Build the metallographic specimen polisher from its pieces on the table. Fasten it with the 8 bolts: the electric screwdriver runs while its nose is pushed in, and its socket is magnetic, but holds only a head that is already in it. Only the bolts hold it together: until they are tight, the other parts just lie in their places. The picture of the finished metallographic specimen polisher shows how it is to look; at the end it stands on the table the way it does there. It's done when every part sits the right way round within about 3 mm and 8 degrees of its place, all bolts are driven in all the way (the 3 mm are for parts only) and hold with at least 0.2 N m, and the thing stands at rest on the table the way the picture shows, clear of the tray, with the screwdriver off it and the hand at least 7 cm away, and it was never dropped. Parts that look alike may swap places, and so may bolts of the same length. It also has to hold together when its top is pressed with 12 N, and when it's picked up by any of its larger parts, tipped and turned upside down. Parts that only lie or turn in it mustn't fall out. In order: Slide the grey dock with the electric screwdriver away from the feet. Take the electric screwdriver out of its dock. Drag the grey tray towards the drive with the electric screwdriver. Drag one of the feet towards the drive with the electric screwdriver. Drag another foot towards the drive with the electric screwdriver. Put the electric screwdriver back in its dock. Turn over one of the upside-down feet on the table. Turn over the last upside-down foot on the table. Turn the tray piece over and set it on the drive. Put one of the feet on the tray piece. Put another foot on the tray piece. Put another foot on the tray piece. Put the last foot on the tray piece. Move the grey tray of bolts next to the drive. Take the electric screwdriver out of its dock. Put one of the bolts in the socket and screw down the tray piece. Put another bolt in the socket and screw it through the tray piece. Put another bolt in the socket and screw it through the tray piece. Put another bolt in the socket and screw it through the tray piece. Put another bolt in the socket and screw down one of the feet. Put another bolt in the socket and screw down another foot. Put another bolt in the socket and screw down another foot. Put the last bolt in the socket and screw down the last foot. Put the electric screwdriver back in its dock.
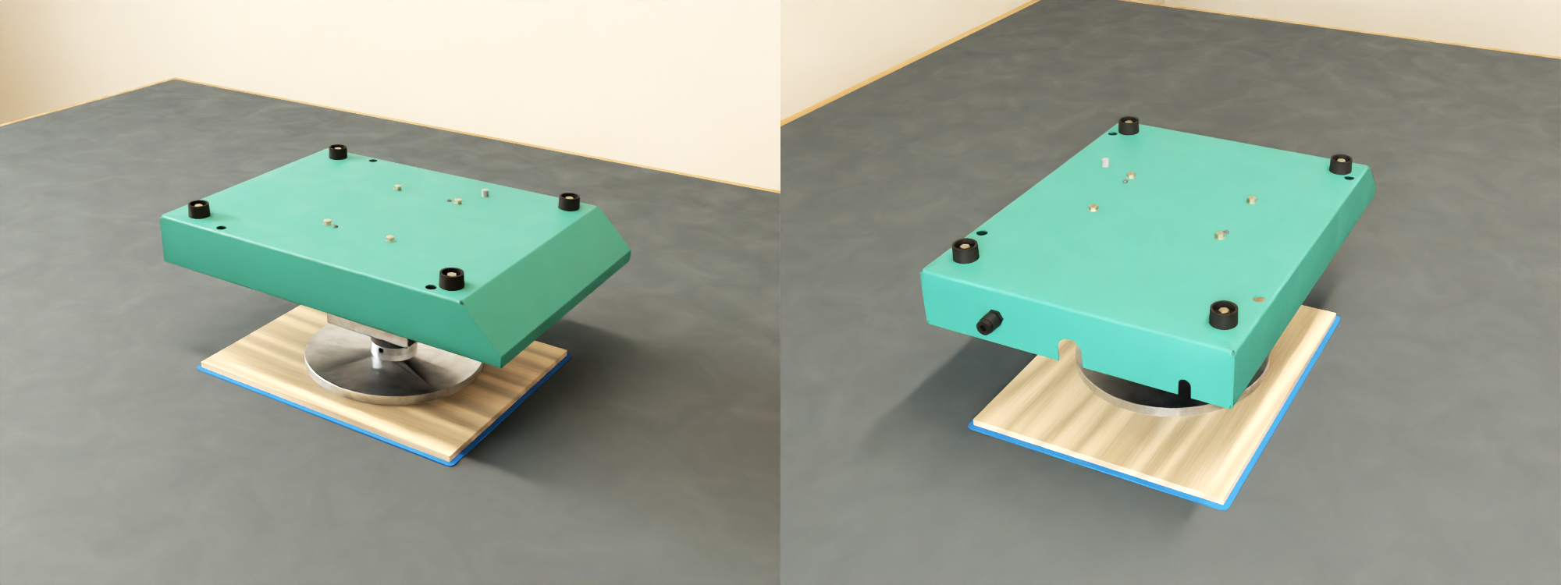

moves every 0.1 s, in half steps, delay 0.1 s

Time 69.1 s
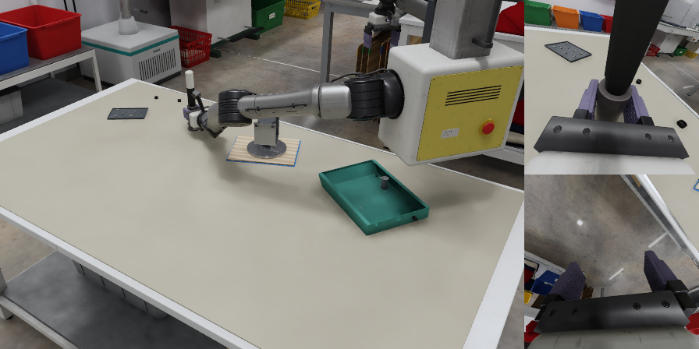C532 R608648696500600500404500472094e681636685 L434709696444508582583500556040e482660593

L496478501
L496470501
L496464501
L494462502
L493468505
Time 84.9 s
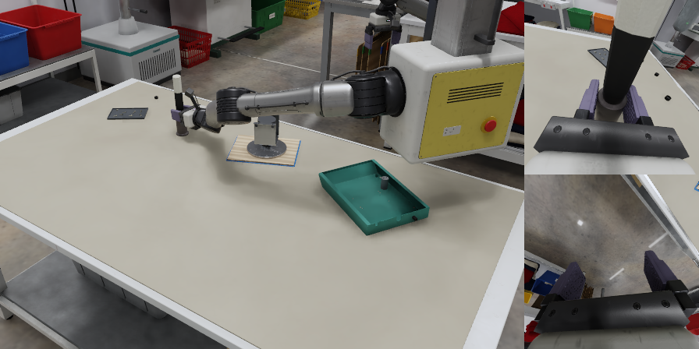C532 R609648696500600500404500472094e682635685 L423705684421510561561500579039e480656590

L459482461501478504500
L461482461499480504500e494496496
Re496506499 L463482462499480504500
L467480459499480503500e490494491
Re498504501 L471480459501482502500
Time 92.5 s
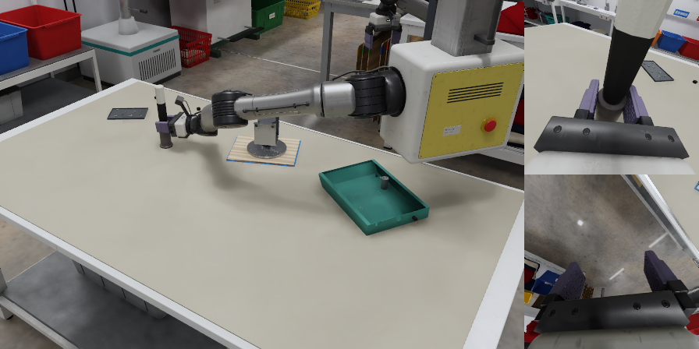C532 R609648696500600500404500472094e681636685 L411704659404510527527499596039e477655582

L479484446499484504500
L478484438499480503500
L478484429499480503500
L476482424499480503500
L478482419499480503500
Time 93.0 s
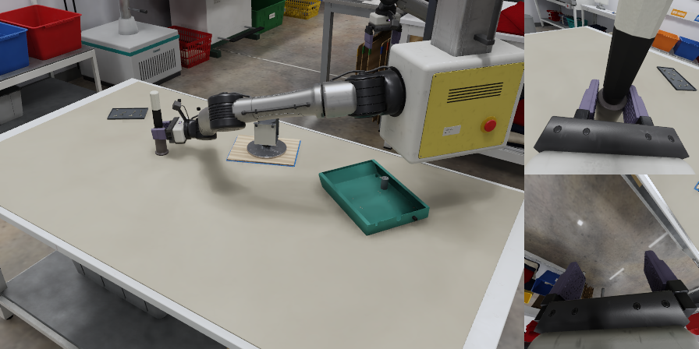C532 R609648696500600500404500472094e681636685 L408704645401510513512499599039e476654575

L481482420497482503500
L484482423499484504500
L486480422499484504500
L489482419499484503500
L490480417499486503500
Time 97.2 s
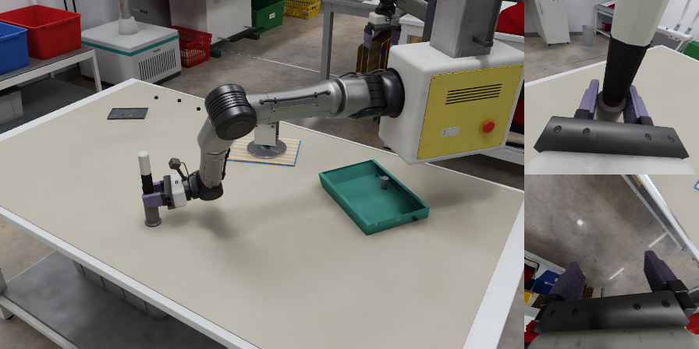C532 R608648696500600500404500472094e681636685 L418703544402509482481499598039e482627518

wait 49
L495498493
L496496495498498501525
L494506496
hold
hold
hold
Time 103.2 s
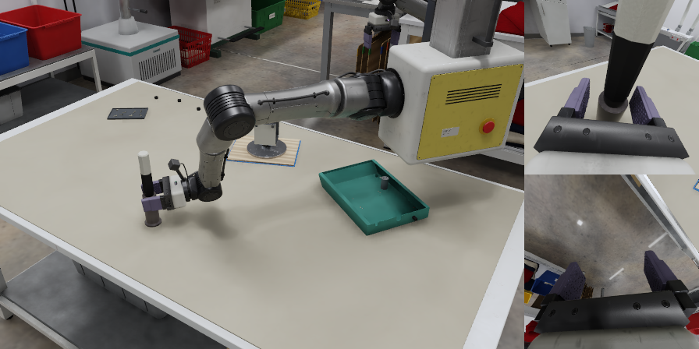C532 R608648696500600500404500472094e681636685 L417704544402508481480500598064e482628519

L522498503
L538496506
L548494511
L555492513
L559494511
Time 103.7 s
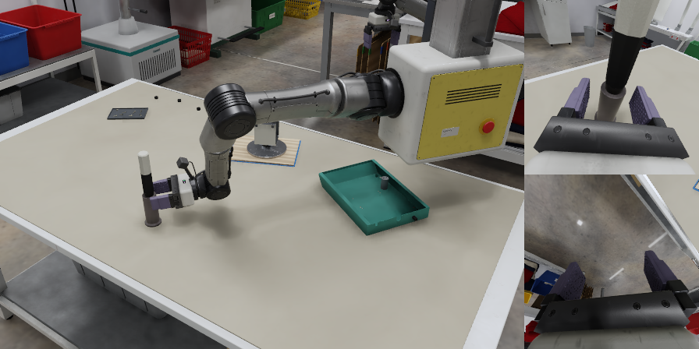C532 R608648696500600500404500472094e681636685 L424703545402509481481500598064e482626518

L551496508
L538496506
L522496503
hold
hold
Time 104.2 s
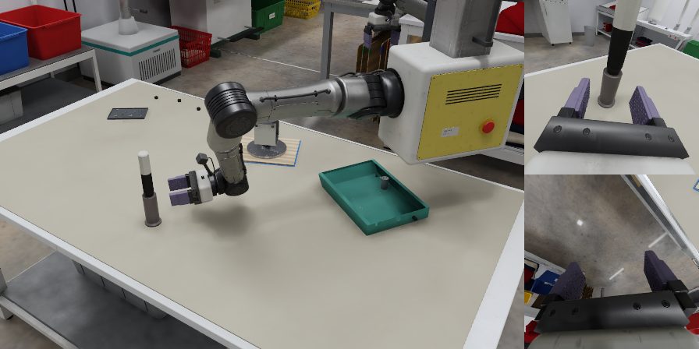C532 R608648696500600500404500472094e681636685 L436702547402509481481500598064e483625517

hold
hold
L501500502
hold
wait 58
L506490500
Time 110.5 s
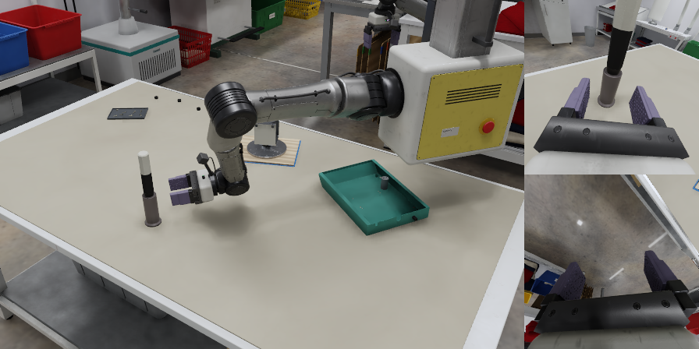C532 R608648696500600500404500472094e681636685 L436702547402508481481500598064e483625517

L513476500
L523458507499500498500e519476470
L531448517500500494500
L532458544505496483500
L528478573508494470500
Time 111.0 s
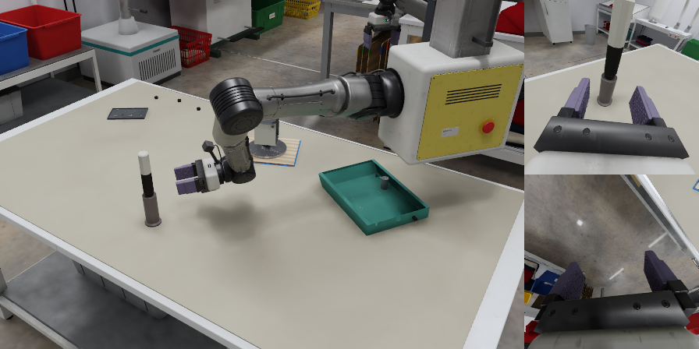C532 R608648696500600500404500472094e681636685 L442693550403512480480501598064e486621512

L528490594512494460500
L533492601513492457500
L541494600513492457500
L545494599513494459500e476540534
L552492596514494461500
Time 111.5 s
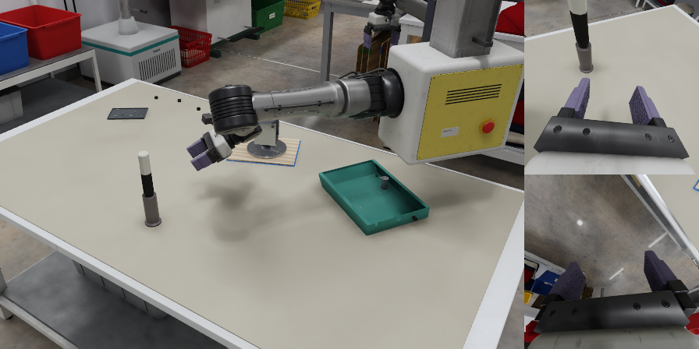C532 R608648696500600500404500472094e681636685 L451690575415548477473499596064e484624515

L557492592514492461500
L568496586513492464500e475536557
L576492584513492466500
L581492582514492468500
L583488586514490468500
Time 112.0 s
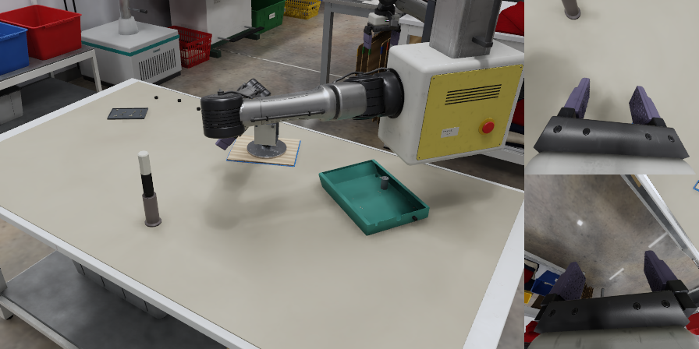C532 R608648696500600500404500472094e681637685 L468688599438576480466497594064e477634529

L582488584513490470500
L581486582514490472500
L581488575512488475500
L581490574512488475500
L582490577510488475500
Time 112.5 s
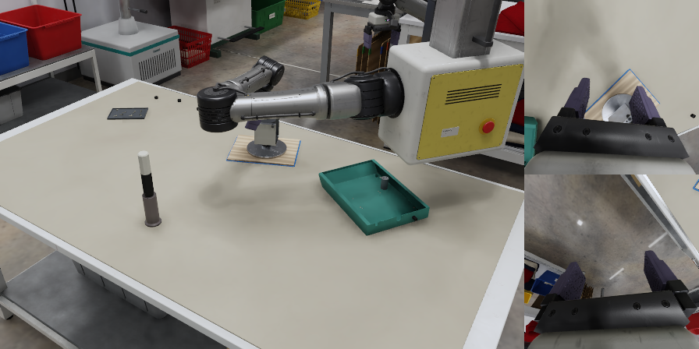C532 R608648696500600500404500472094e681636685 L490684620461591485456496590064e473640551

L580488578509486478500e502510592
L580488578510486480500
L582490577511486482500
L581488575509486482500
L577482575507484485500
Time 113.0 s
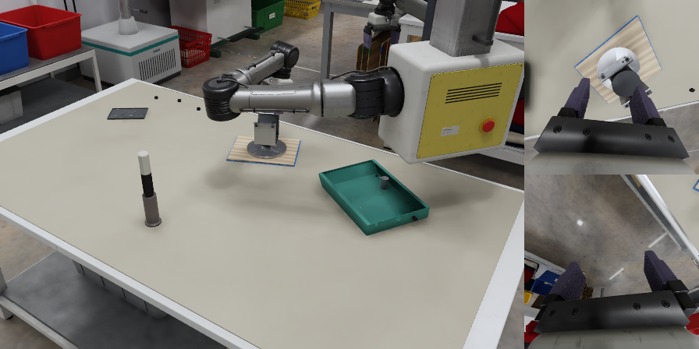C532 R608648696500600500404500472094e681636685 L512681641480597490444497583064e474644575

L576480577507484485500e526488588
L576480577508482487500
L578480577509482489500e535486587
L581484575507480489500
L579480574507480489500
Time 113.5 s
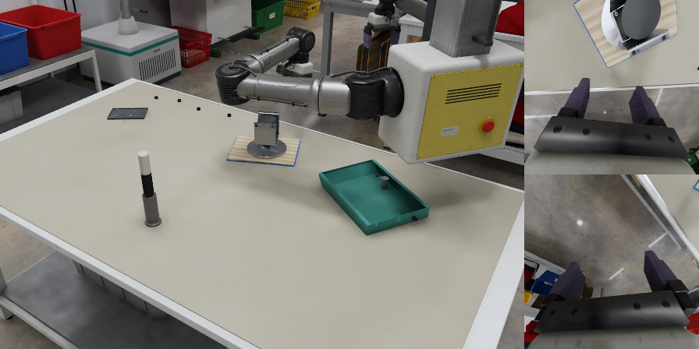C532 R608648696500600500404500472094e681636685 L532676661493600494432499573064e482643599

L577478575507480491500
L573482576508478493500
L573484576508476493500
L569486571508478493500
L562490563507480495500
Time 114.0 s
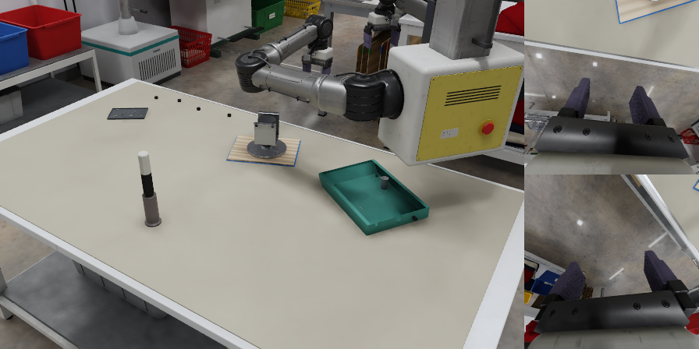C532 R608648696500600500404500472094e681637685 L552671681501600500418501557064e495642621

L548494547506484498500
L530496532504488499500
L514496516
hold
hold
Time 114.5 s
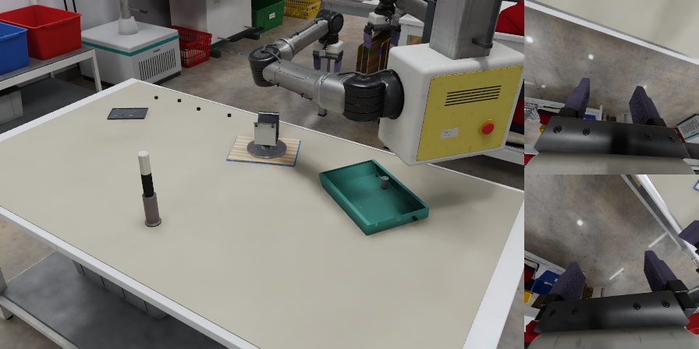C532 R608648696500600500404500472094e681637685 L561669691502600503412501548064e505642631

hold
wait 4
B499500504
B498502516
B497505531
B495507546
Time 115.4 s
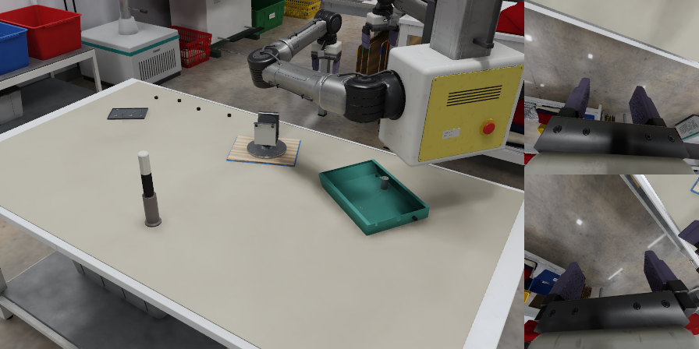C532 R604648695500600500405500470094e679637686 L558670688502600503411501546064e504642628

B493508558
B493510567
B493511572
L498500501 B493511573
B494512572
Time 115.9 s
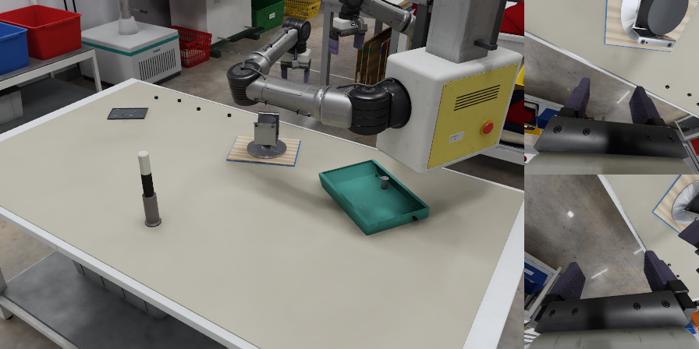C532 R571648682500600500414500449094e648637690 L527669664501600504403500524064e490642596

B496511566
B497509556
B498507544
B499505529
B499503514
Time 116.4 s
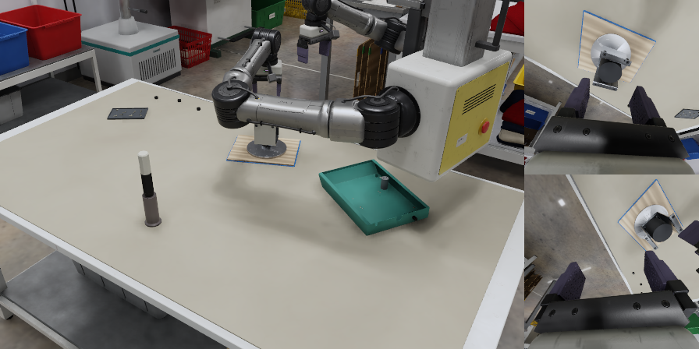C532 R544648664500600500427500432094e616637688 L505669638501600504400500504064e482642561

B499502509
B500503518
B499506534
B498509549
B498511560
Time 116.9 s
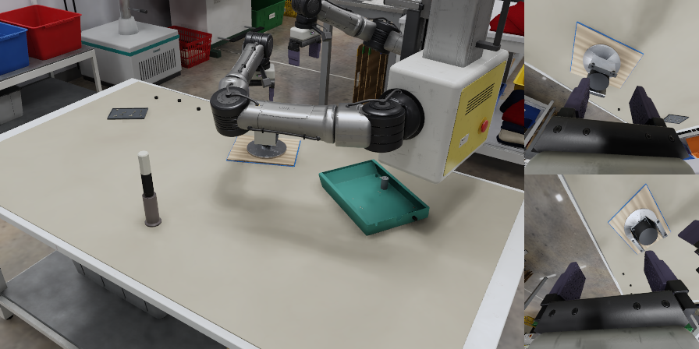C532 R534648657500600500433500426094e605637686 L498669628500600504400500495064e481642550

B499513568
B499514572
B499514573
B500513570
B502511563
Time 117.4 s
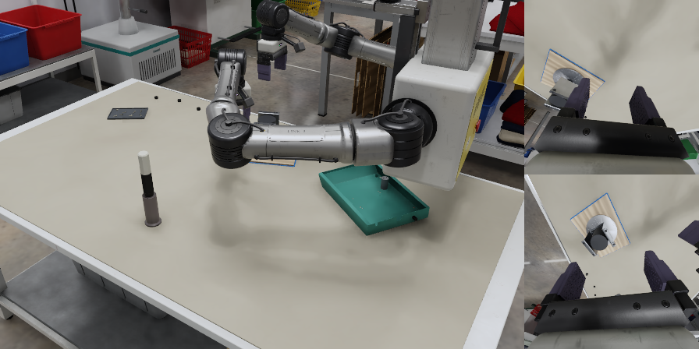C532 R507648626500600500453500412094e569637673 L479669588499600504404500470064e483642511

B502509552
B501507539
B500504523
L503502501500500500500 B500502511
B501502511
